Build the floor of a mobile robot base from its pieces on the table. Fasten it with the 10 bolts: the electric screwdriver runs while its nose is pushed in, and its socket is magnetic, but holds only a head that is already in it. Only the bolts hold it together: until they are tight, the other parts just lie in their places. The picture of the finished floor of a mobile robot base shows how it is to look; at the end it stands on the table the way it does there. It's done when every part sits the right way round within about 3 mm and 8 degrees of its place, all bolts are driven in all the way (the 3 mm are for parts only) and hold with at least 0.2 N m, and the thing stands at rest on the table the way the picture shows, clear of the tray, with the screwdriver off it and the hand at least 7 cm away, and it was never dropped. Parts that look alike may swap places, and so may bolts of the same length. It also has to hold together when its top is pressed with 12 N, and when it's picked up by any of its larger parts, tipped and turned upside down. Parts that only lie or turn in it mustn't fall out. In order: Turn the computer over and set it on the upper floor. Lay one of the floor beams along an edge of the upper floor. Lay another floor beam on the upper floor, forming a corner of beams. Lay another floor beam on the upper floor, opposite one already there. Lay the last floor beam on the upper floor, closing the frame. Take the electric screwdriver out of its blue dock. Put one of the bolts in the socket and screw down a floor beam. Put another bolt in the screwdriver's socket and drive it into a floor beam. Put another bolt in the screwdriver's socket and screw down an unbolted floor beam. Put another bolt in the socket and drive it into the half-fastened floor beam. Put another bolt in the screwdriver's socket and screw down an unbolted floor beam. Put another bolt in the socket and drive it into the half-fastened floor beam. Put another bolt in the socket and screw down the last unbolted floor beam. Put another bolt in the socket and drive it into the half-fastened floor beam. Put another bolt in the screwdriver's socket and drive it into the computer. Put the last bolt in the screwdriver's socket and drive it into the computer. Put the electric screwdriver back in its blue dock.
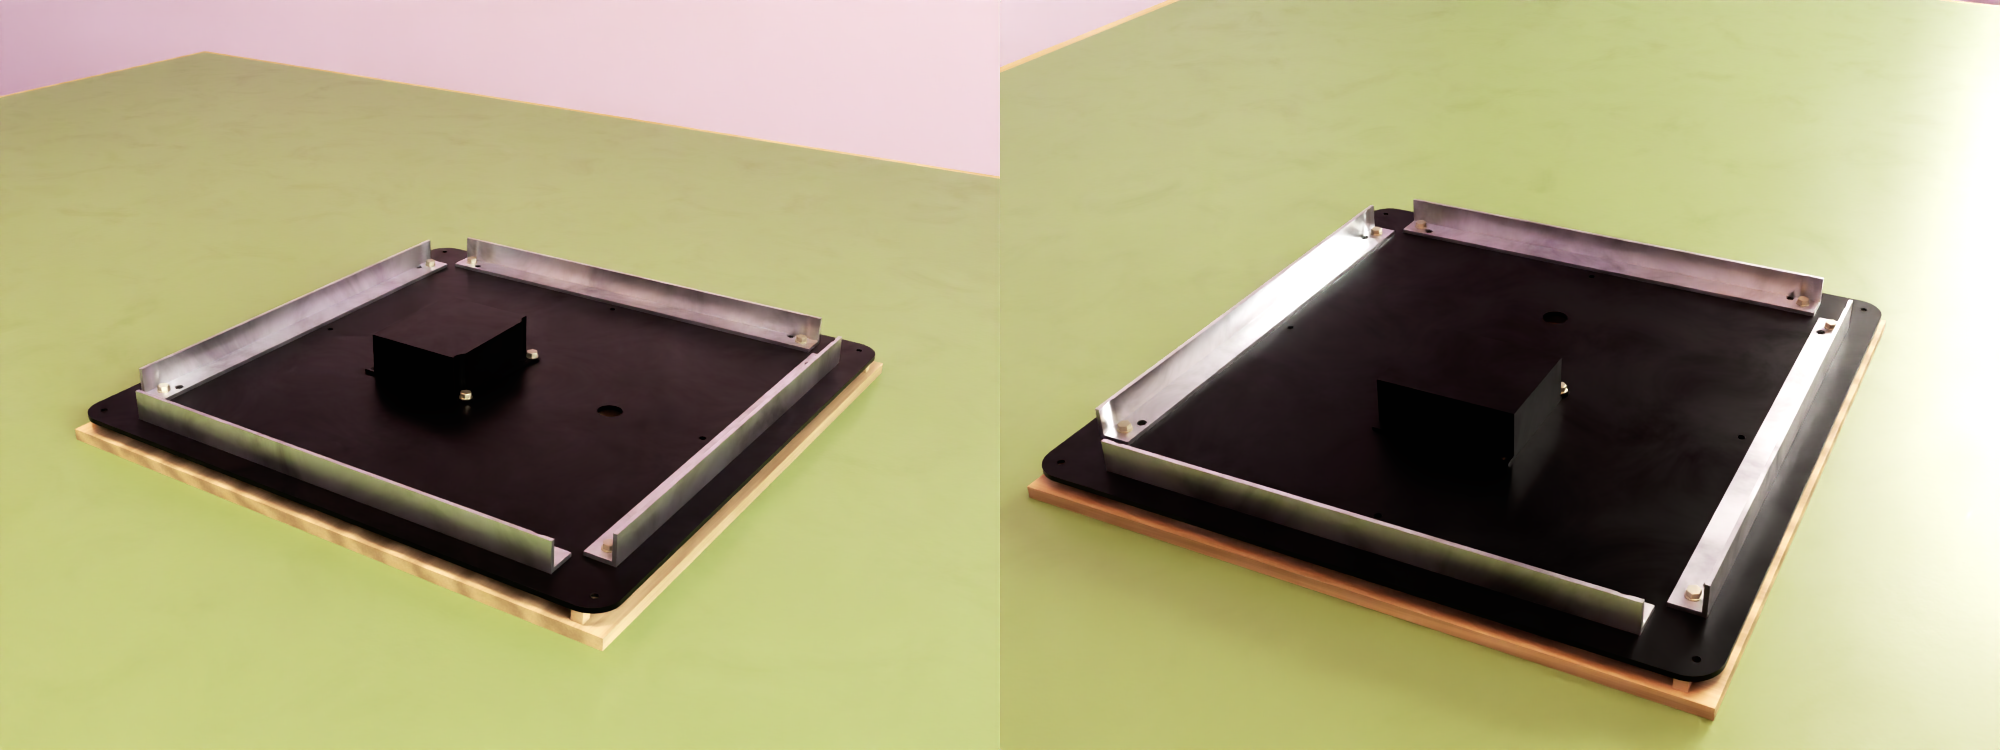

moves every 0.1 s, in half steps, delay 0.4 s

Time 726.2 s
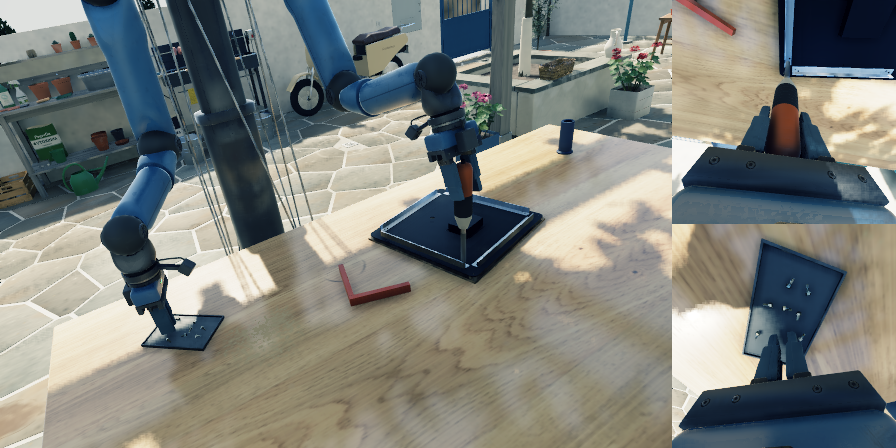C529 R385645418499600501526501403012e378571496 L546602437517595475584499554039e494561518

hold
L503498501
L502498506
L498496507
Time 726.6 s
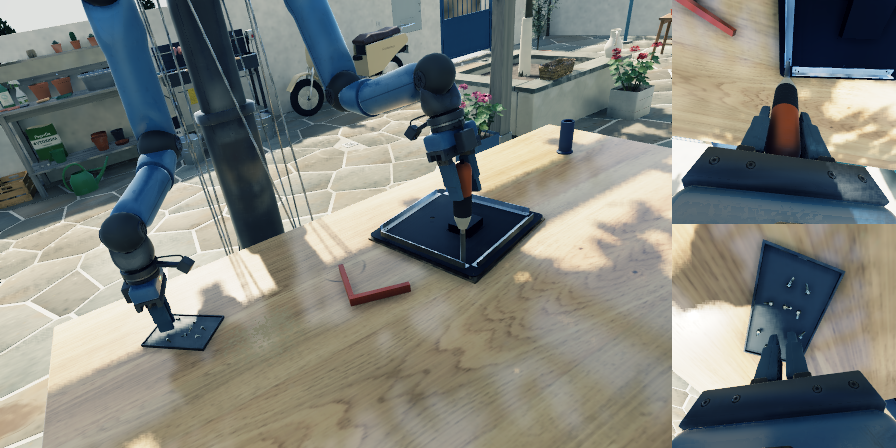C529 R385644418499600501526501403012e378571496 L546602437517595475584499554039e494561518

L496496506
hold
L496498499
L495500498
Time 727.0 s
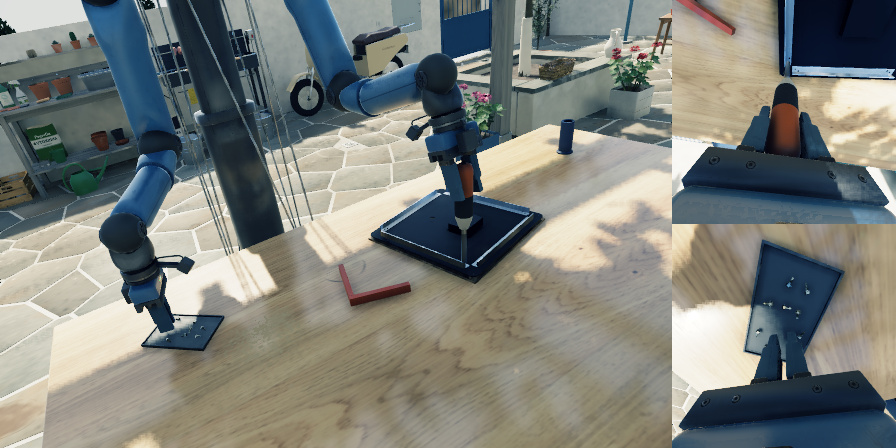C529 R385644418499600501526501403012e378571496 L547602437517595474584500554039e494561518

L499500496
L501500497
L502502499
hold
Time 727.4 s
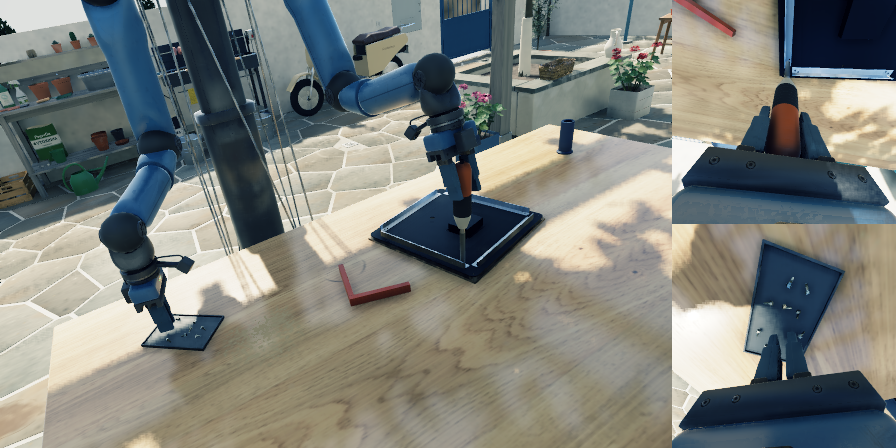C529 R385644418499600501526501403012e378571496 L546602437517595475584499554039e494561518

L501502502
hold
hold
hold
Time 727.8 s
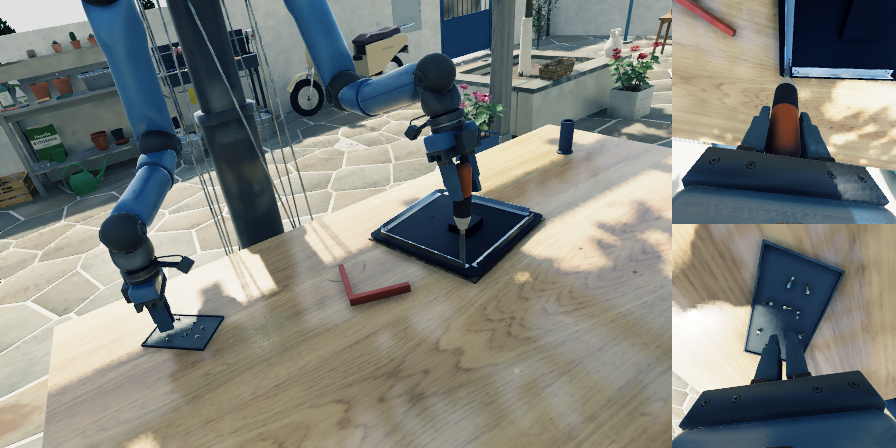C529 R385644418499600501526501403012e378571496 L546602437517595475584499554039e494561518

hold
hold
hold
hold
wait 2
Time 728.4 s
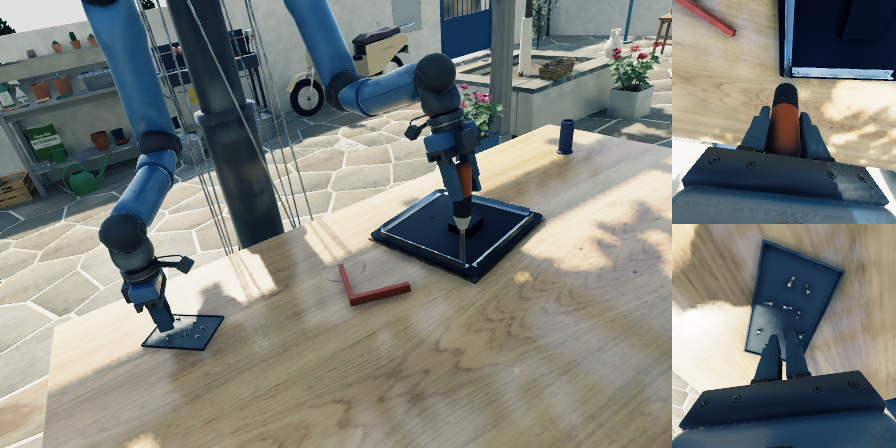C529 R385644418499600501526501403012e378571496 L546602437517595475584499554039e494561518

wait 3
R500498500500500500504
R502496499500492500500 L500498500
R504494499500482500515 L500494500
R508488497500464500500 L500492500
R509480497500448500515 L502490499
R509474497500434500500
R511472496500426500515
R511472496502424499500 L498496501
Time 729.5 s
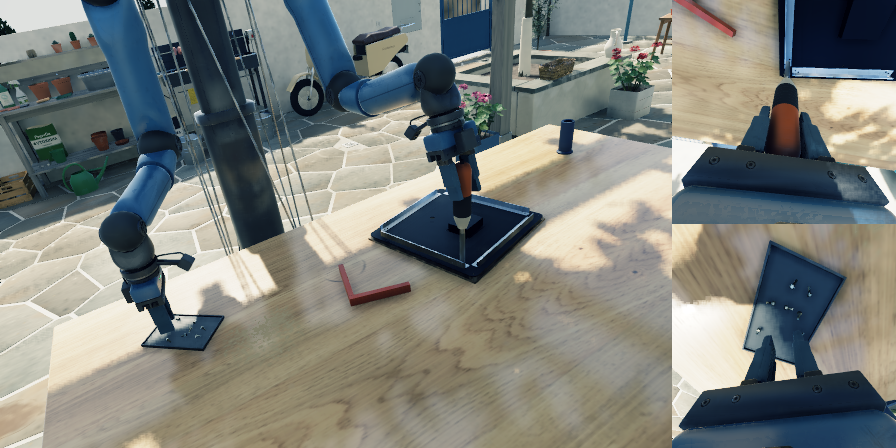C529 R386643417499600501541501409027e378571495 L546602437517595475584499554039e494561518

R513472495501424497515
R514472497499424498500
R514472497500424500512
R513476500500430500500
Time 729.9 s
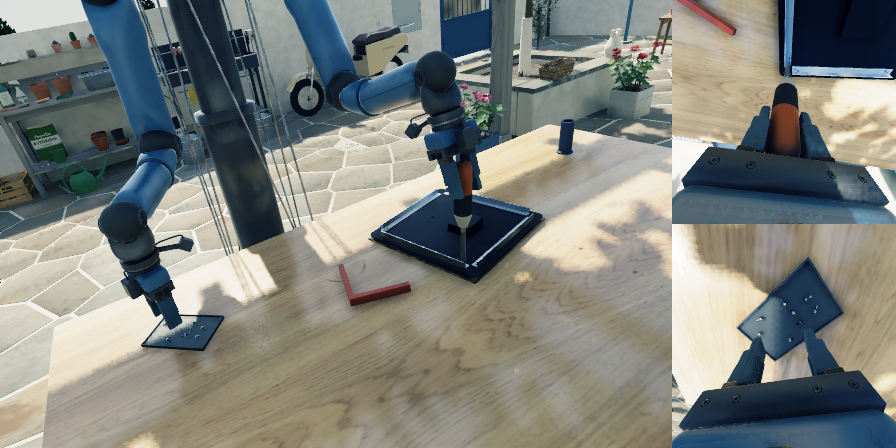C529 R388638416499600500578501437056e378571495 L546601437517595475584499554039e494561518

R512480498500442500504
R508486497500460500500
R504490499500474500500
hold
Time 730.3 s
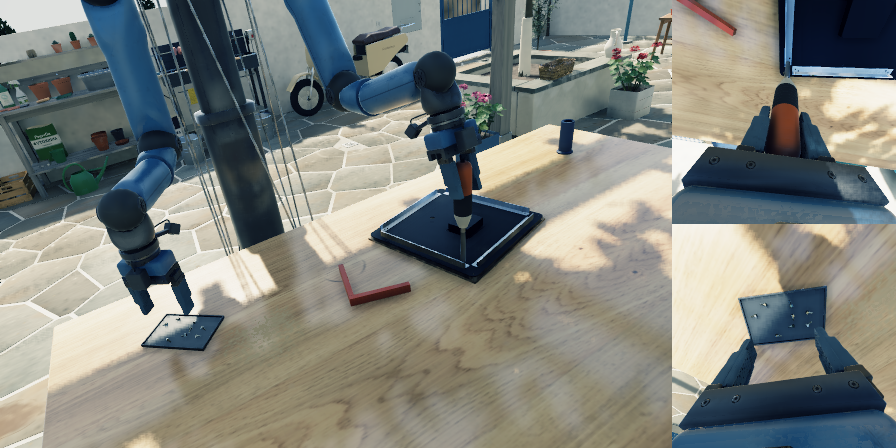C529 R391631415500600500600500496082e379571494 L546601437517595475584499554039e494561518

hold
R498500501500500500500
hold
hold
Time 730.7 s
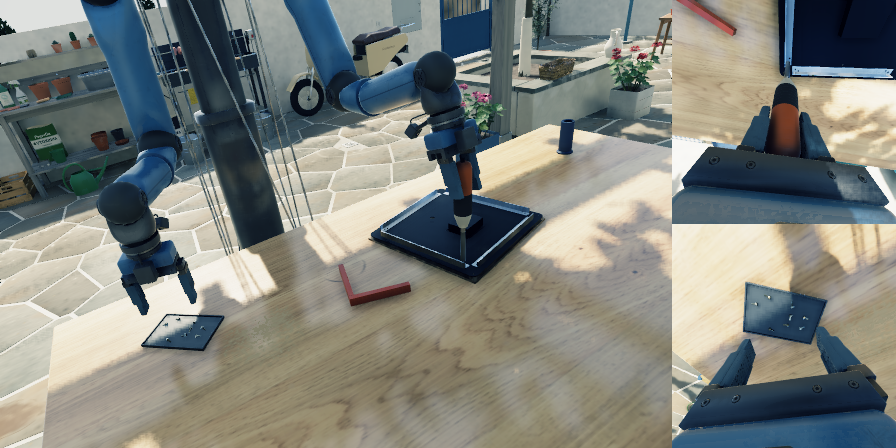C529 R393629415500600500598500518087e379571494 L546601437517595475584499554039e494561518

R500498500
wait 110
R500502500500502500497
R501510502500506500500 L500498500
R503516501500510500500
R504522499499514498500 L500498500
R506526498499518498500 L501500502
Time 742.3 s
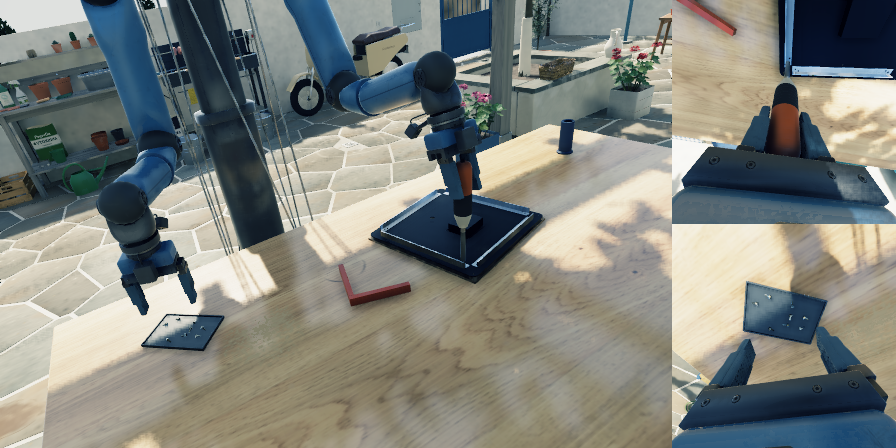C529 R393629415499600500598500518087e379571493 L546601437517595475584499554039e494561518

R504526499500518500497 L500498500
R506526498500516500500
R506526498500516500497 L500498500
R506524498500516500500
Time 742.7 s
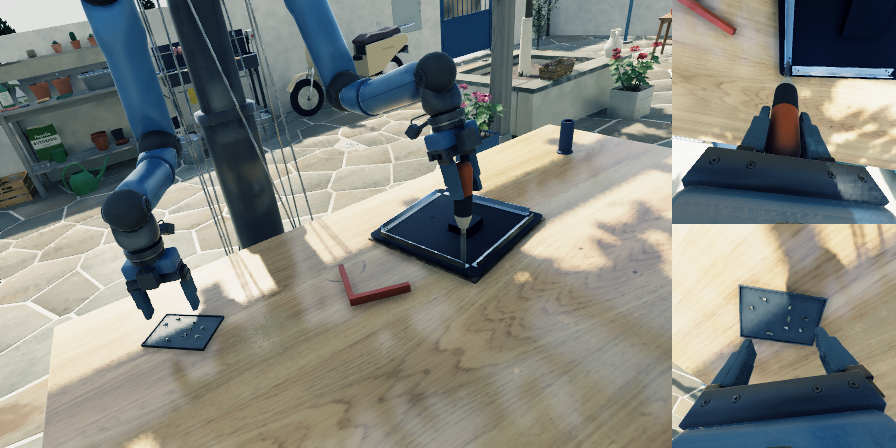C529 R393633415500600501600500509084e379571493 L546601437517595475584499554039e494561518

R504520499500514500497 L501498502
R503514501500510500500 L501496504
R502506499498504501497 L499496504
L497498503
